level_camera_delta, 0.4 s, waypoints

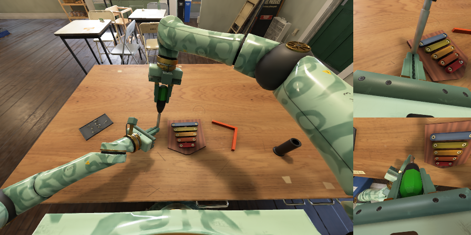R -59 326 336, -20 93 -30, 95 26 15, 34. L -95 468 282, 49 51 71, 83 0 -57, 3. Base. Camera 542, 0 80 60, 100 0 0

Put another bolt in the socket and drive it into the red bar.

R500498501500500500466 L501496501501500499497
